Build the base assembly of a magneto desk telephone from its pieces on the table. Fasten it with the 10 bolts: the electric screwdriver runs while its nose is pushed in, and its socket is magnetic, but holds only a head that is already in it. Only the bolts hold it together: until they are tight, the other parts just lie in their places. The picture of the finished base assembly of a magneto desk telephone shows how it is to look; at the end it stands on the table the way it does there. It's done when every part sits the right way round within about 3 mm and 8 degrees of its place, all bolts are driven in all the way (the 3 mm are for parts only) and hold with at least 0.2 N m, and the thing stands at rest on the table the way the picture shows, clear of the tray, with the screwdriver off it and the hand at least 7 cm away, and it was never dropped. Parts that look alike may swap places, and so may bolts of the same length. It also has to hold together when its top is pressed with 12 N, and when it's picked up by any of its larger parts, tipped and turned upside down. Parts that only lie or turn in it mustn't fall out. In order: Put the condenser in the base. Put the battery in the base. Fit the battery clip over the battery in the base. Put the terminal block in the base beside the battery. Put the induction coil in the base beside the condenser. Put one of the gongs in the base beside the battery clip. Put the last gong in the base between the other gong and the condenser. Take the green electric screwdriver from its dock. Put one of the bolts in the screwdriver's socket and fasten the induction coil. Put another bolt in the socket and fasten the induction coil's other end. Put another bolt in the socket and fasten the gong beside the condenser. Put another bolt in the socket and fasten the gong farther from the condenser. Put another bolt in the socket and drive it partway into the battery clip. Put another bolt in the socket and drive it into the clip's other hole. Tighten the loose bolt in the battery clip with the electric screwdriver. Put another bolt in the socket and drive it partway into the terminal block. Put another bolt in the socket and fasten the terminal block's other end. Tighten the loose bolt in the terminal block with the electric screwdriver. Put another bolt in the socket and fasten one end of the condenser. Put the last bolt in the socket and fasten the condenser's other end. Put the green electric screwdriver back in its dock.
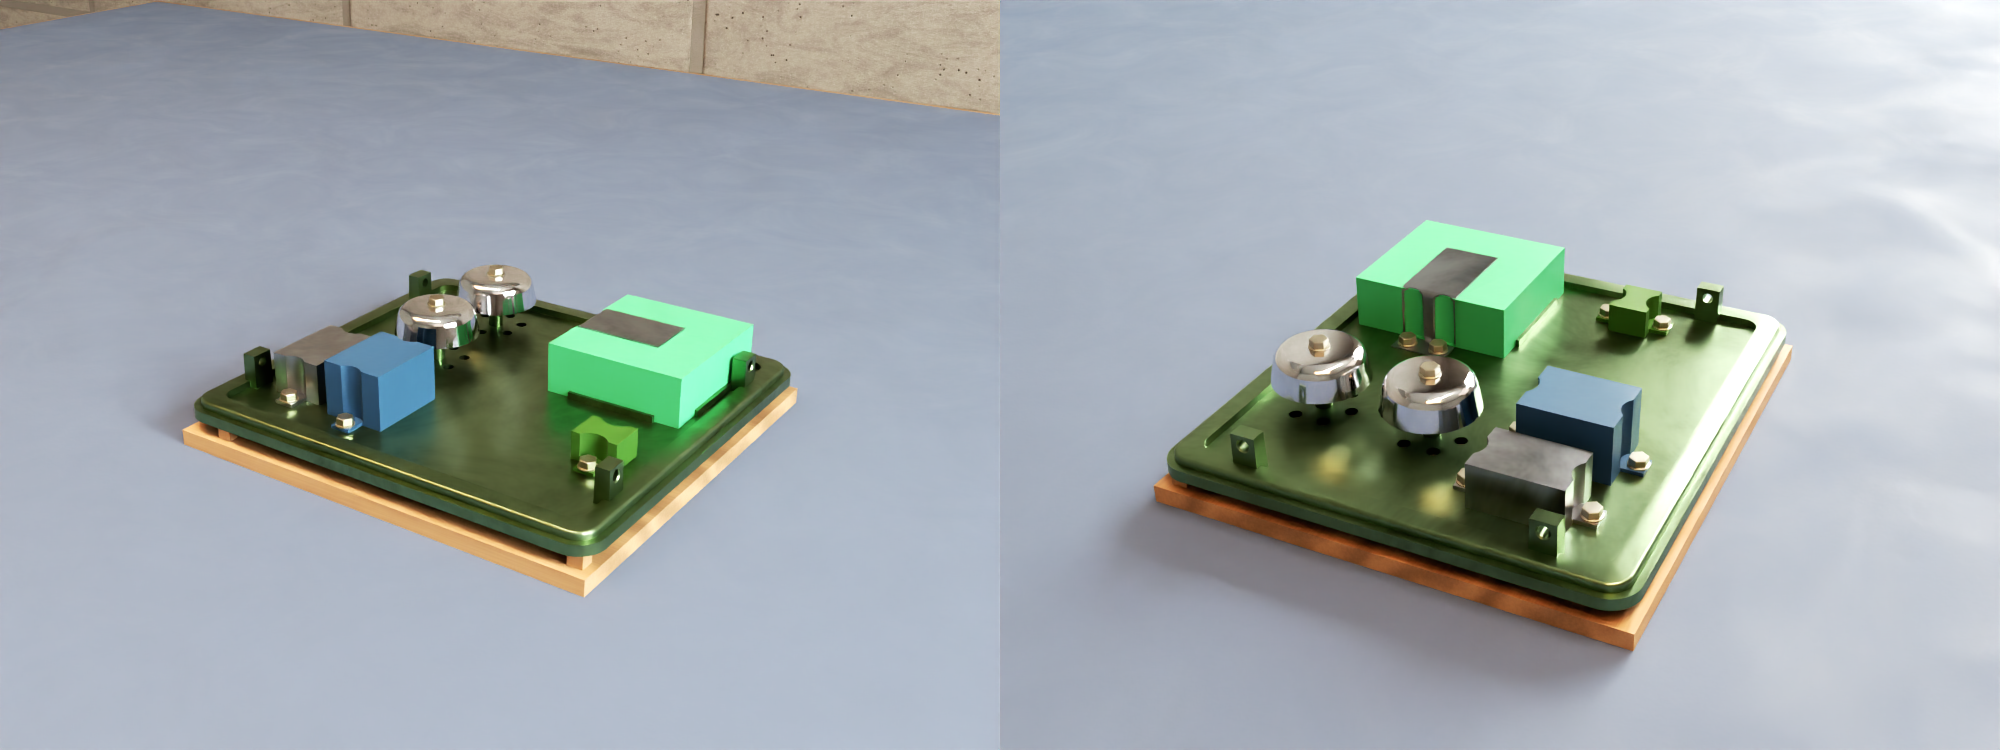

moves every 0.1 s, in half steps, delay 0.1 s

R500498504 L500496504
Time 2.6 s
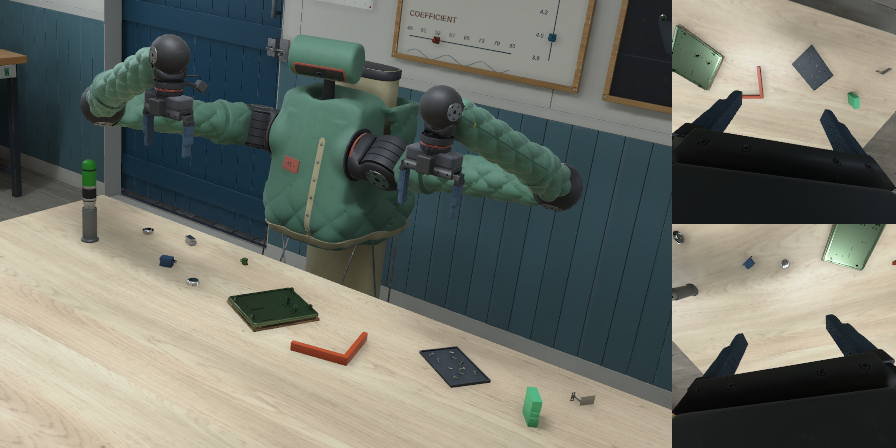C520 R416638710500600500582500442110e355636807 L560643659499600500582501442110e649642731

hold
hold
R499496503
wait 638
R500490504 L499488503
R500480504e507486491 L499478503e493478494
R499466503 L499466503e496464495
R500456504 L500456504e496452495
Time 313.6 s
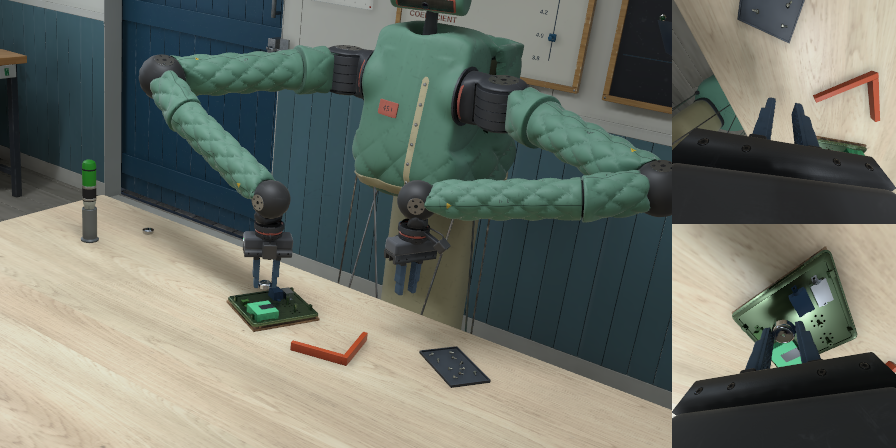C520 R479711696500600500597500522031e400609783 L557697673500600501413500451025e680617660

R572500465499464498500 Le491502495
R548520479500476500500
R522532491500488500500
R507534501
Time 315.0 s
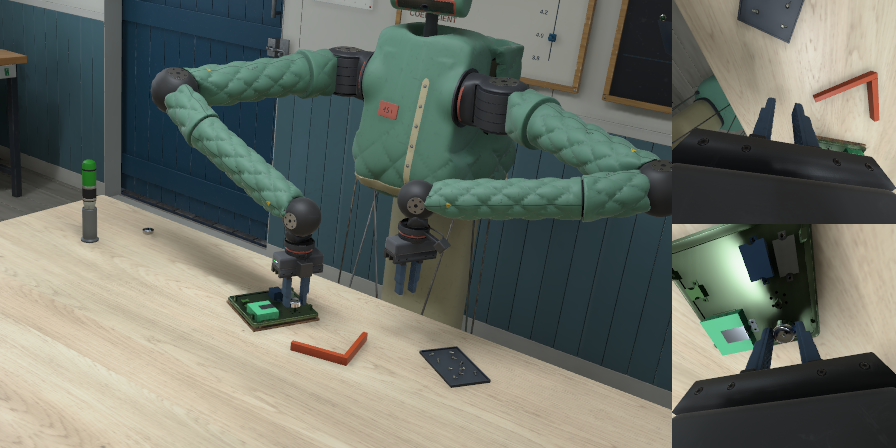C520 R496718688500600500588500548031e410614768 L557697673500600501413500451025e680617660

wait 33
R501498502
R503504501498498501500
R504508500
R504508500
R503504501
R501504502
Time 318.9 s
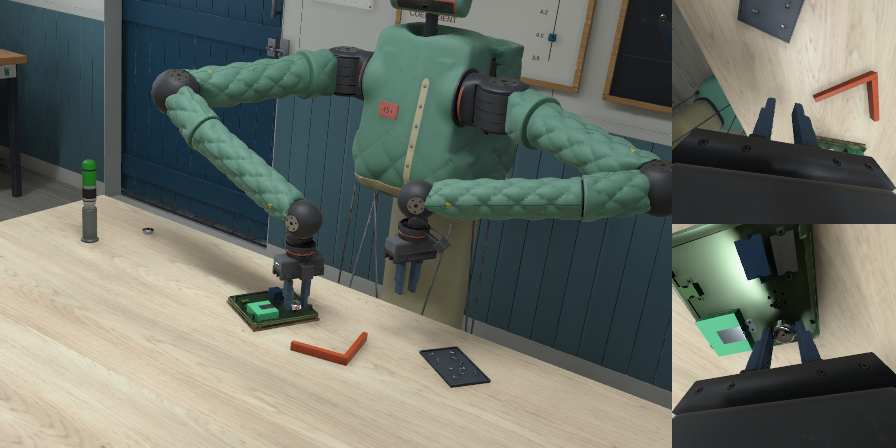C520 R496719688500600500587500549031e411615767 L557697673500600501413500451025e680617660

hold
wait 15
R501500502
hold
hold
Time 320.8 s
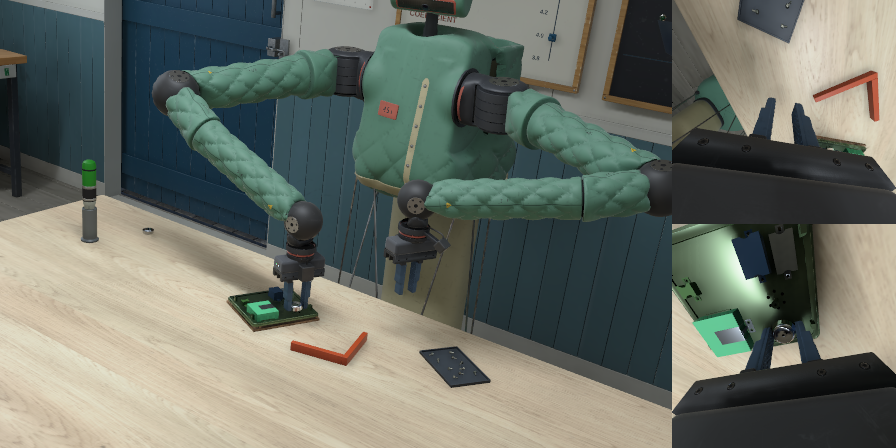C520 R497720688499600500587501549031e411615767 L557697673500600501413500451025e680617660

R501500502500500500514
R501500502500500500508
hold
R499500503
hold
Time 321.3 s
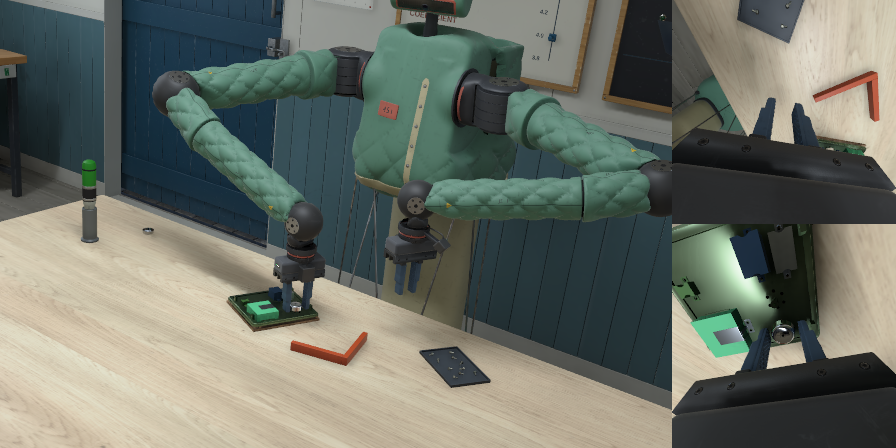C520 R497720688499600500587501549039e411615767 L557697673500600501413500451025e680617660

hold
R501492502
R501484502
R501472502
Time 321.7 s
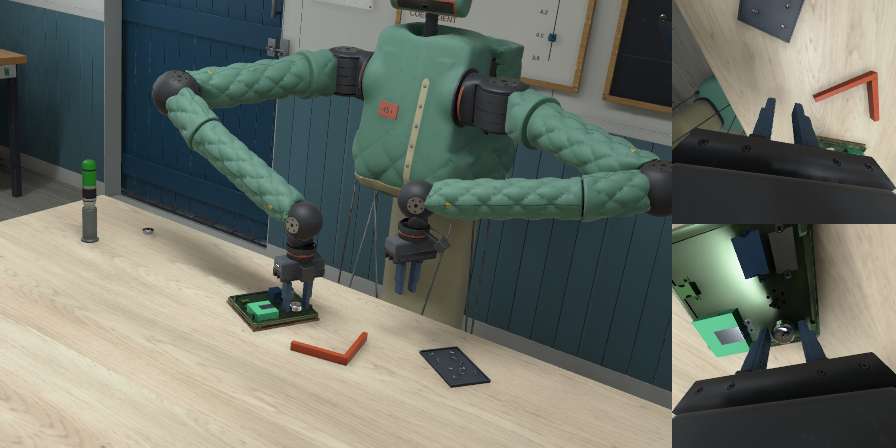C520 R497720688499600500587501549039e411615767 L557696673500600501413500451025e680617660

R498460501
R498458501e501480497
R501466502
R501478504
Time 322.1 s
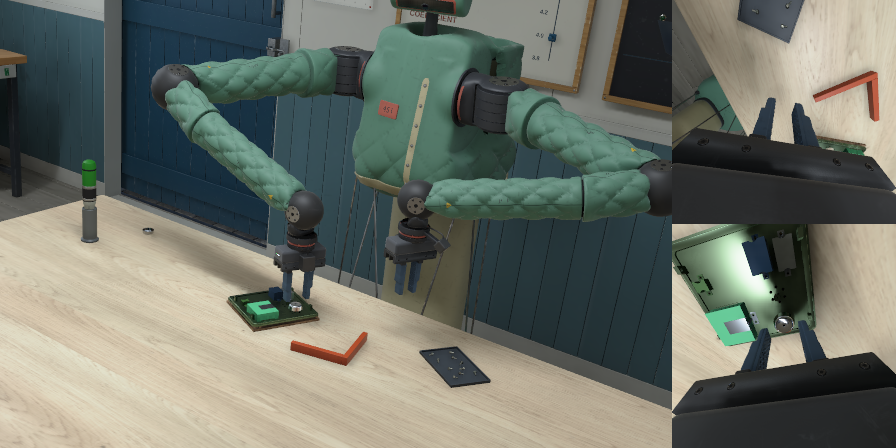C520 R497712687499600500587501549039e410611768 L557696673500600501413500451025e680617660

hold
hold
hold
hold
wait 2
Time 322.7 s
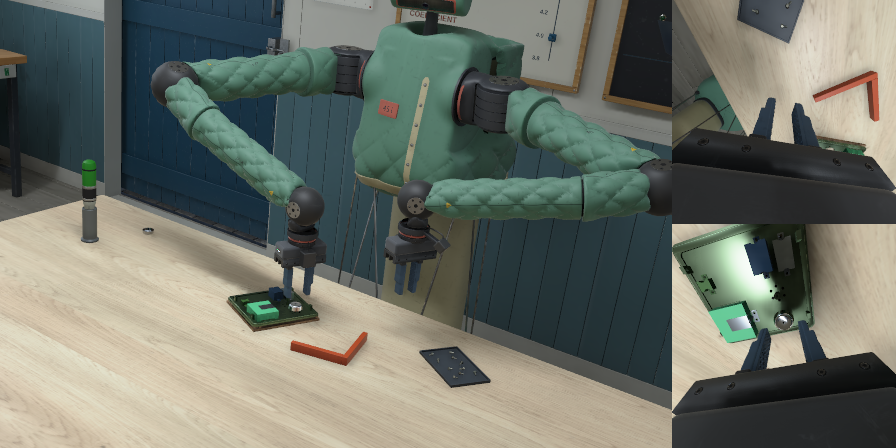C520 R497711688499600500587501549039e410610768 L557697673500600501413500451025e680617660

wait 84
R496496506500500500505
R486496514
R473496528
R453496549500502500500
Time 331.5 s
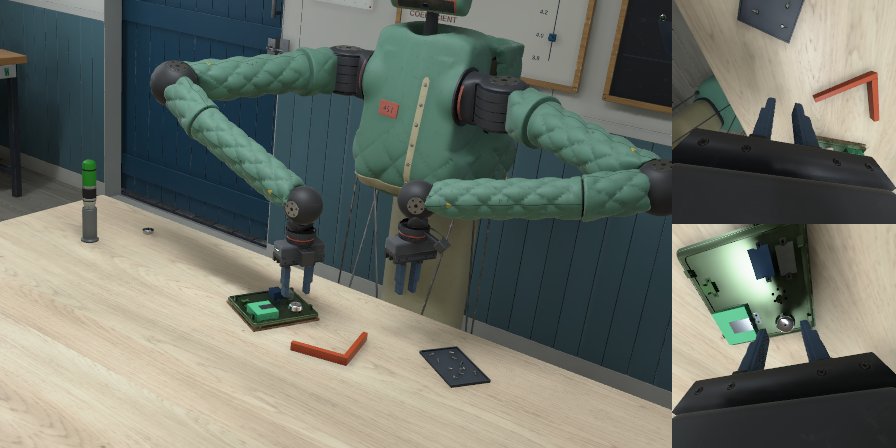C520 R495711689499600500587501549044e409610769 L557697673500600501413500451025e680617660

R438496566e455494565
R428496578500502500500 Le495508498
R424494584500502500500
R422490585
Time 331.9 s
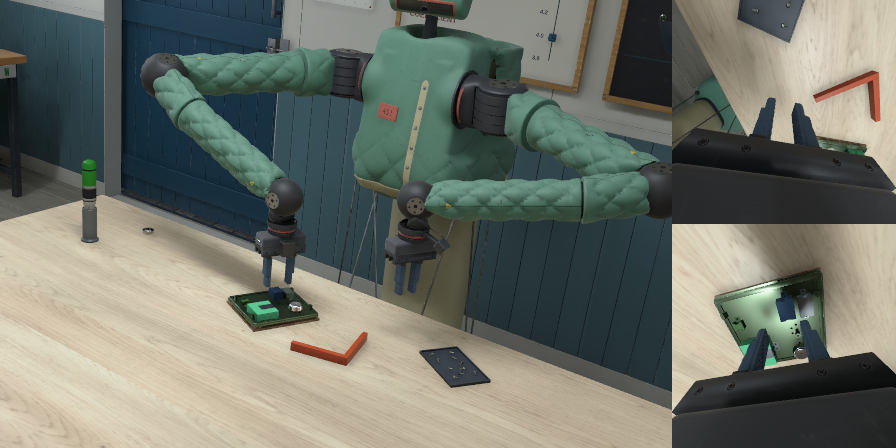C520 R482710702499600500588501548044e401608782 L556696673500600501413500451025e680618660

R425500586500502500500
R422498581500502500500
R422498579500504500500e466494598
R422498579
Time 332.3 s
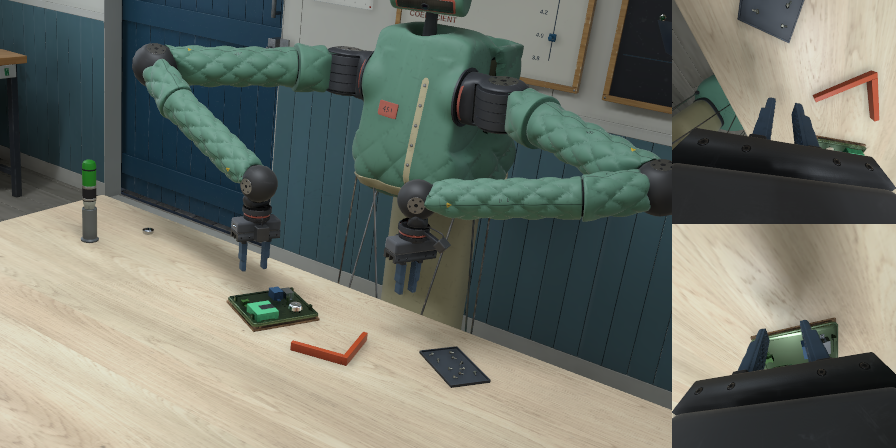C520 R466710719500600499588501547044e390606804 L557696673500600501413500451025e680617660

R422498581
R422500581502502499500e478498606
R424496578 Le492508497
R422496579500502500500
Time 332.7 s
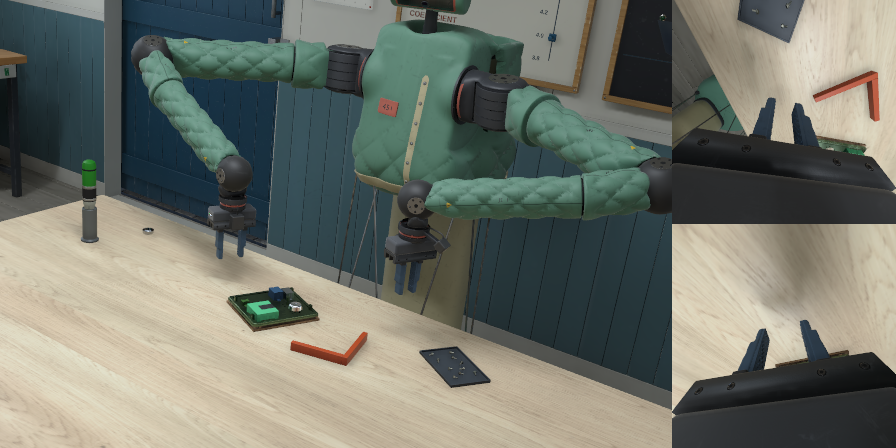C520 R450710735500600500589500545044e385605828 L557696673500600501413500451025e680616660

R423498583e493500611
R421496583501502502500
R419498584501502502500
R423502583500502500500
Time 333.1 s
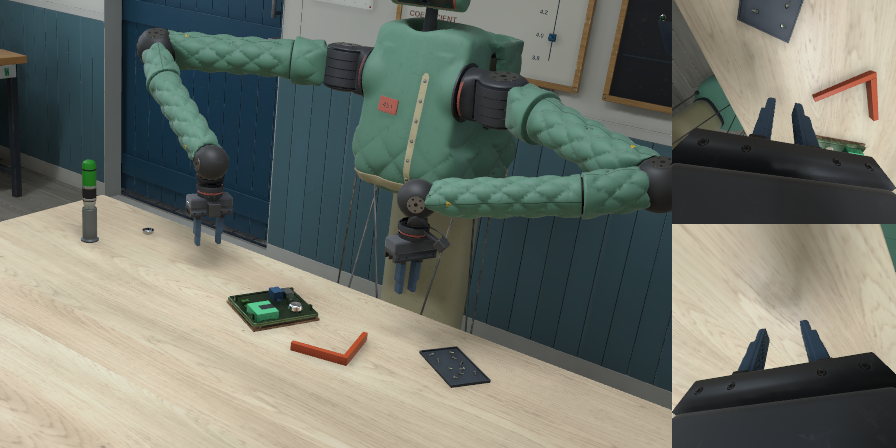C520 R434710752500600500590501544044e383603853 L556696673500600501413500451025e680616660

R421500583500504500500
R424498580
R424498578
R421498581501502502500
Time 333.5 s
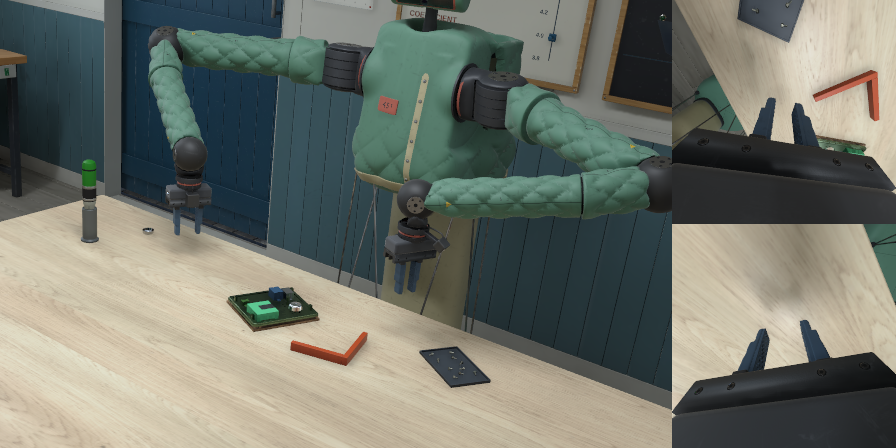C520 R418710768500600499591500543044e386605877 L556696673500600501413500451025e680616660

R424498580
R424494580500502500500
R422492579500502500500
R425494575
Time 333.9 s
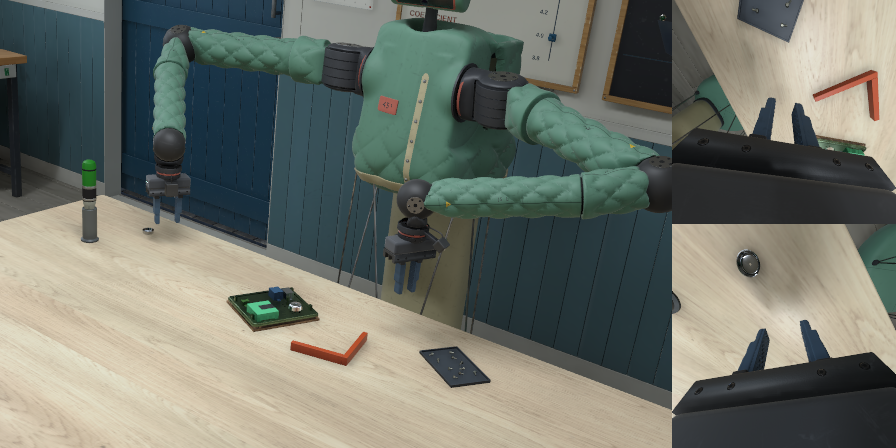C520 R402710785500600499591500541044e392606899 L556696673500600501413500451025e680616660

R429500570501502502500e528514560
R442514560
R463526543500502500500
R482526525
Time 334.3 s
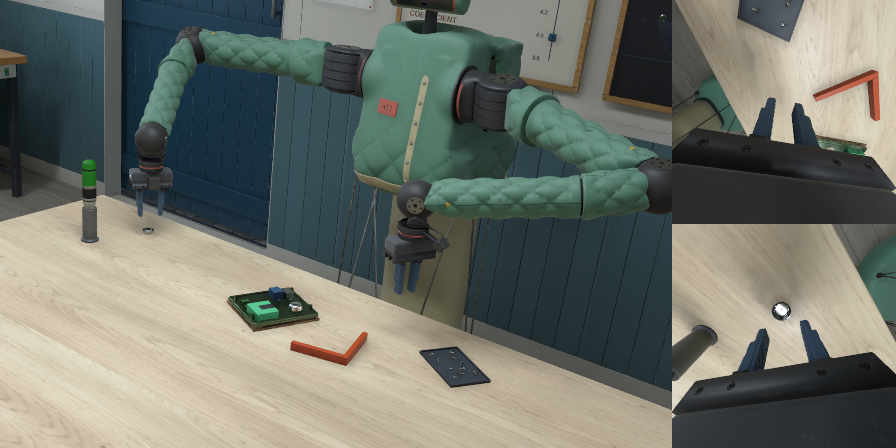C520 R388712798500600500591501541044e399609914 L556696673500600501413500451025e680617660

R497522510
hold
hold
hold
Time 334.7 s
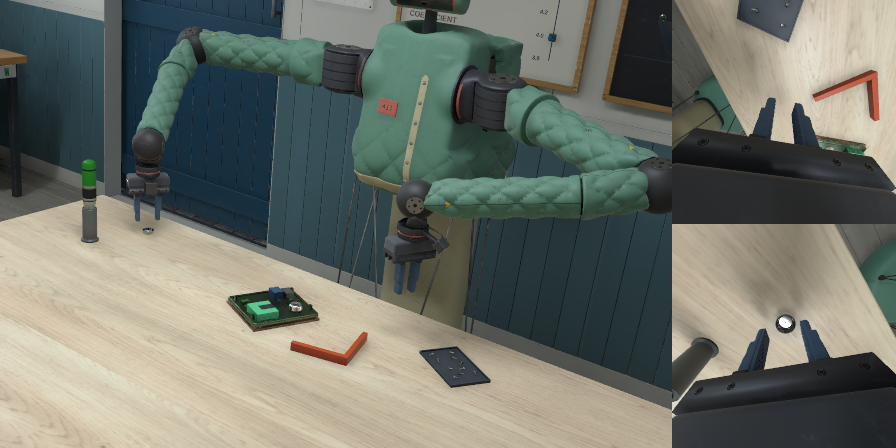C520 R387716800500600500592500540044e400609915 L556696673500600501413500451025e680617660

hold
hold
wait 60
R503498501
R502506499
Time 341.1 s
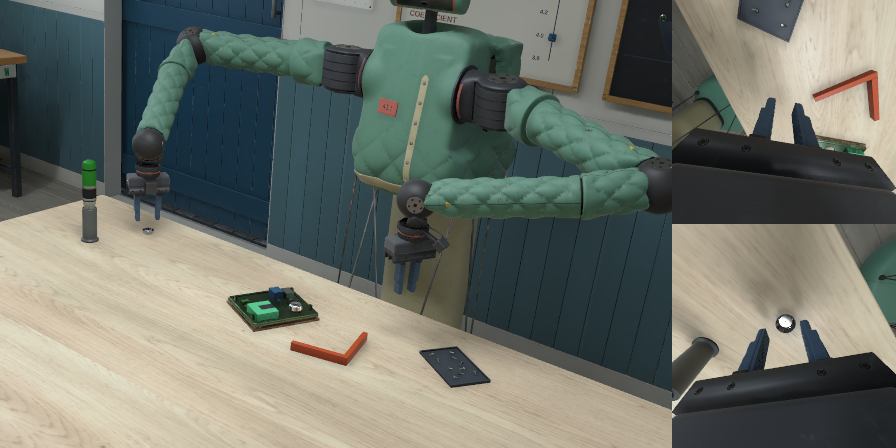C520 R387716800500600500592500540044e400609915 L556696673500600501413500451025e680617660

R504516499500498500500
R505528496
R505534496
R505530496
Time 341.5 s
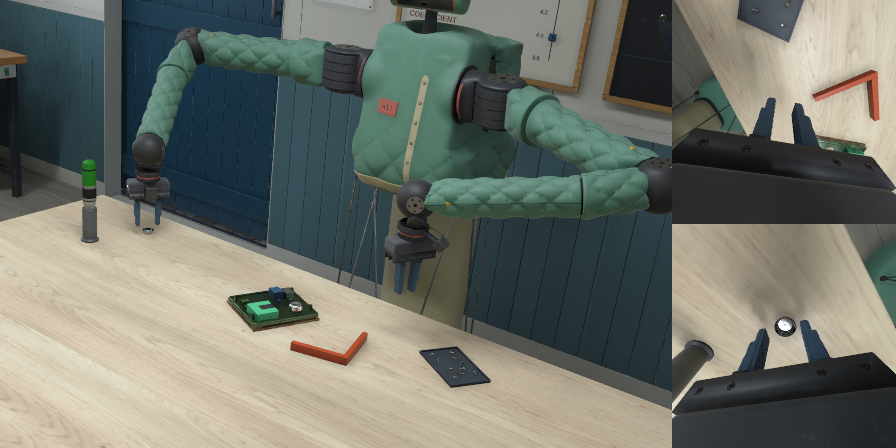C520 R387721800500600500591500541044e399610913 L556696673500600501413500451025e680617660

R506520498
R504508500
hold
hold
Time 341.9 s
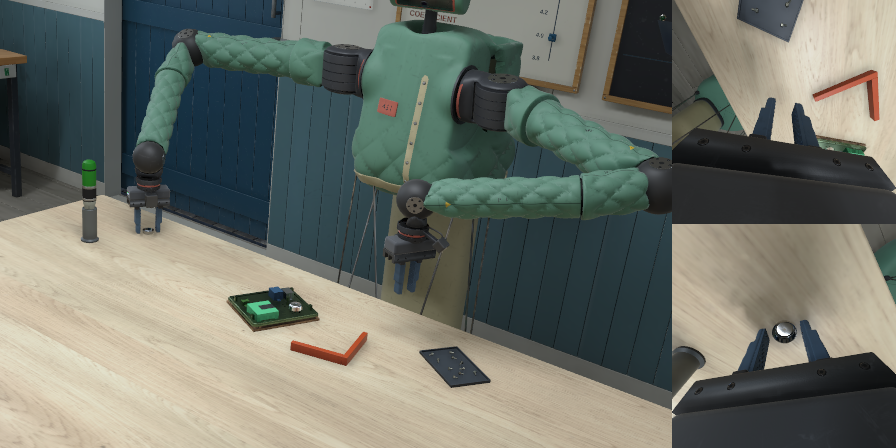C520 R387725799500600500591500541044e398610911 L556696673500600501413500451025e680617660

R503498501498498501484
hold
R501496502500500500500
hold
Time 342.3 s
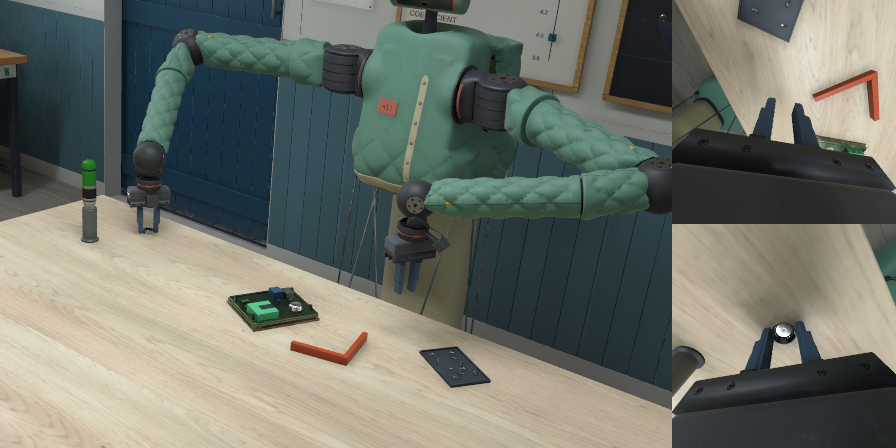C520 R388725799500600499591501542032e398610911 L556696673500600501413500451025e680617660

R502496499
hold
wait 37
R503494501
R503484501 L503494501
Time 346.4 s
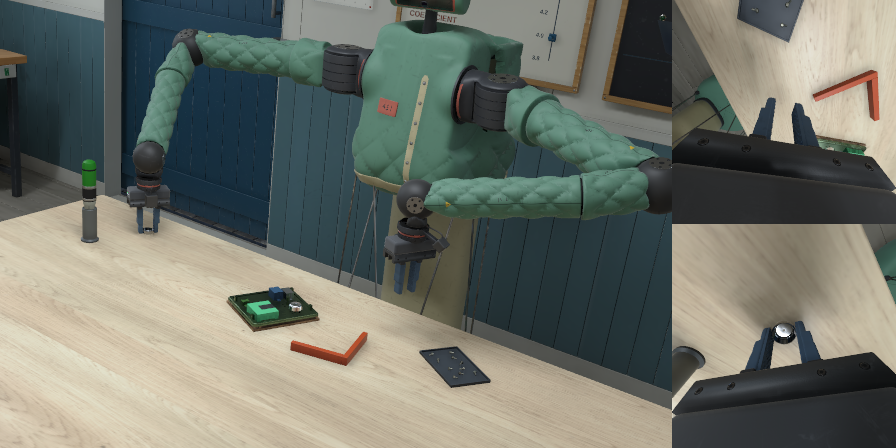C520 R387725799500600499591500541031e398610911 L556696673500600501413500451025e680617660

R504470499 L501488504500500500520
R520452481491490499500 L496480506505502502500
R544440459481478497500 L488474507510506504500
R572444439471468497500 L476474510518510508500
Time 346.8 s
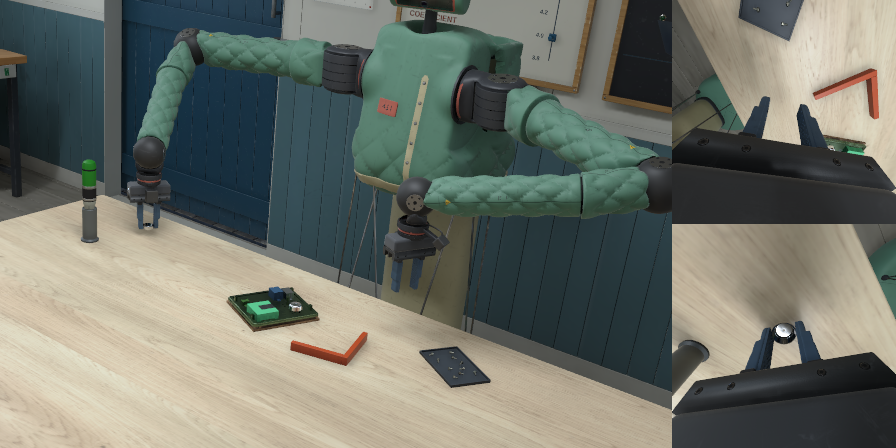C520 R388720798500600497590501543031e399610913 L556695674500600502412501452045e680617660

R591456425464462497500 L465478516525514509500
R599470424461460499500 L458484519530516511500
R598472422458458502500 L454484520531518513500
R596468423456460503500 L455482522532518515500
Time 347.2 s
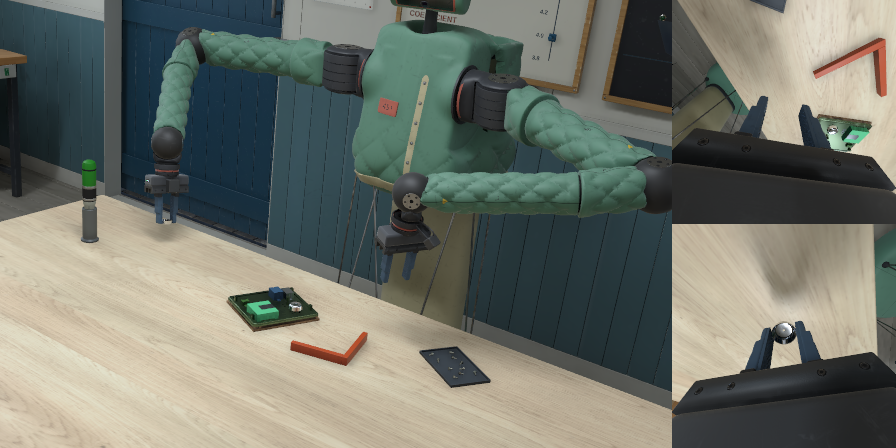C520 R405711784505597476577512563031e399610914 L549690676495598518408502460045e677617659

R592464424455460505500e488498475 L457478526533518517500
R595462425455462507500 L458478525533516517500
R597462425456462509500 L460480525531516518500
R597464420454464514500 L460482525532516520500
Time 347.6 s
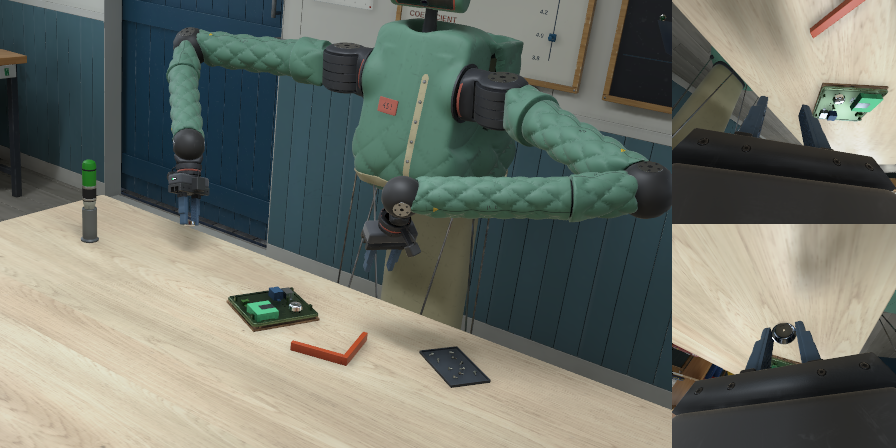C520 R423705768512586450556535575031e398609911 L539686681488591541404500472045e672619656

R590464419454468519500e470512437 L458480523532514520500
R590466423454472519500 L459482521530514520500e463528489
R591462425454472520500 L461484520529514519500
R594460432456472520500 L460478518527512519500
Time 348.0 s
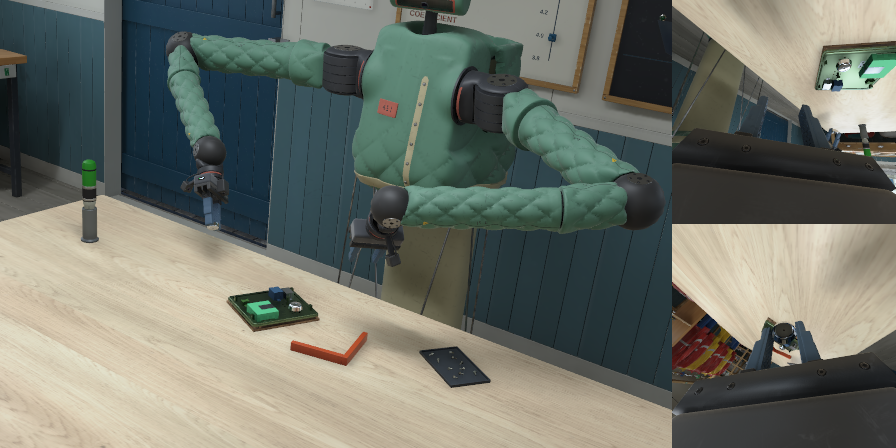C520 R441699753517569430534563570031e393612901 L531684686483577561402492482045e666626655

R578472443460478518500 L464484517525510518500
R576470443460480518500 L464480517525510518500
R573470445462482518500 L465480516523508519500
R570472444463484519500 L465482516523506519500e466532496
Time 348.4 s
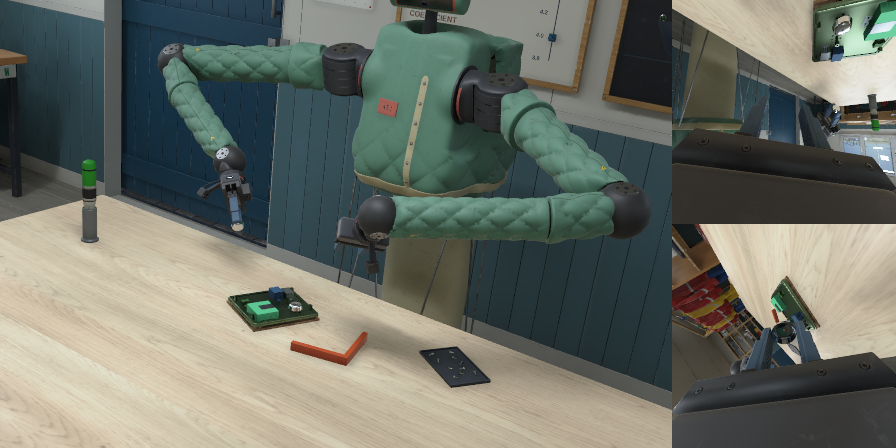C520 R458692739522549416513584553031e390621890 L522679689479563575402482488045e660631654

R573470441460488523500 L464480517523506521500
R580466436457490526500e508606428 L462478517526508522500
R586462431453492528500 L461476520529508523500
R593460430449494529500e522620409 L462476517527506524500
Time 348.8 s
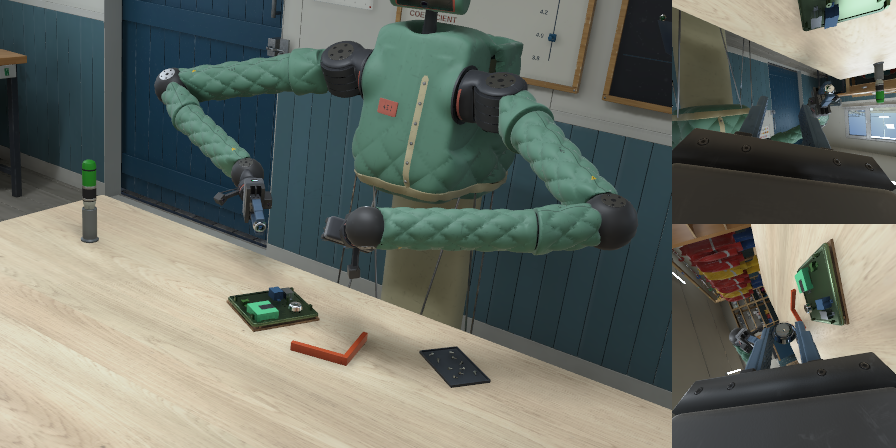C520 R473686727525529407494596528031e390639879 L514676692476546586405470489045e654638653

R597458431449496529500 L465478520524506523500
R592458435452498530500 L470482521521504520500e463540504
R583464439454498529500 L475486523517502515500
R571470450460498525500 L484494524510500509500
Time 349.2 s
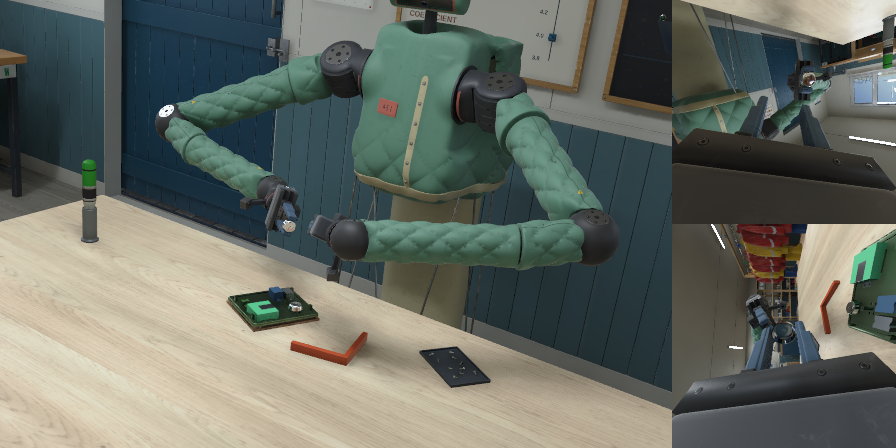C520 R491678712525501403473596494031e396662860 L507672696474526593410458487045e647647654

R554476463469500519500 L492498523
R537480474479502513500 L496498517501500502500
R520488485488502507500e512520471
L500498504
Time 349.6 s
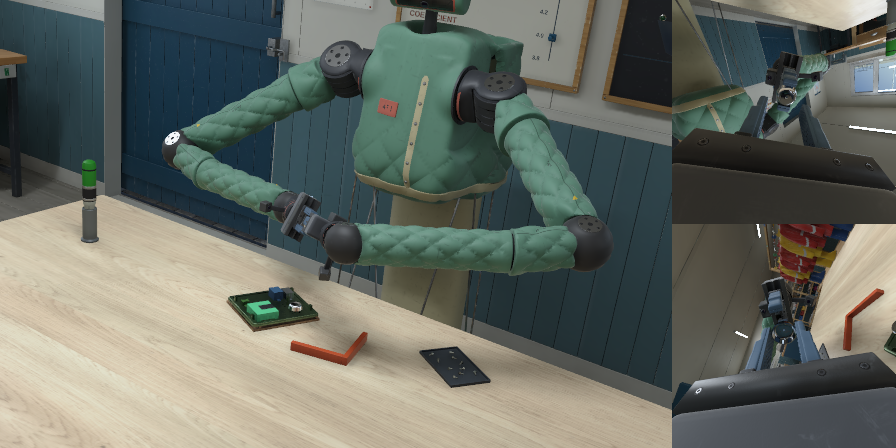C520 R502673703526483405460587473031e403677848 L504671700473521594412455485045e645650655

hold
hold
hold
hold
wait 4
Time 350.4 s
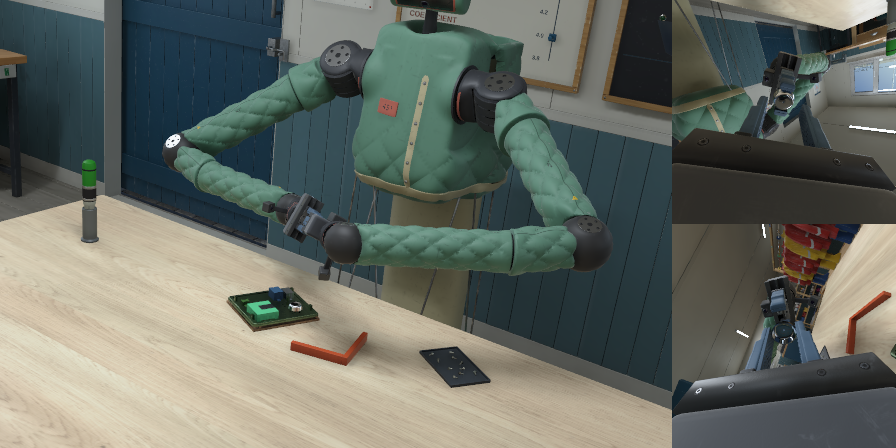C520 R503673703526481405459586471031e404677847 L504671700473521594412455485045e645650655

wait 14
L500498504
L497502514
L493504525
L492506529
L495504526
